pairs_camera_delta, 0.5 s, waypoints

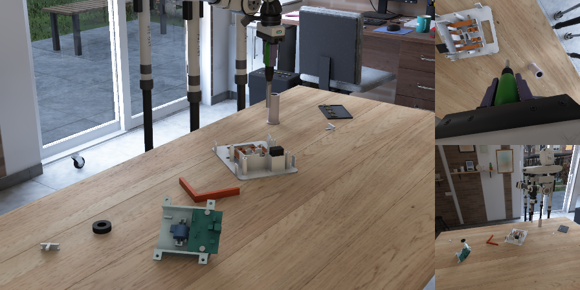R 170 -273 2051, 0 93 37, -40 -34 85, 34. Base. Camera 779, 0 -93 -37

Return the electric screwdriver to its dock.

position x=+25 y=-74 z=+89 rotation rx=+0.2 ry=-31.4 rz=-12.6 grip=-10 | base forward=+0 left=+0 turn_left=+0.0
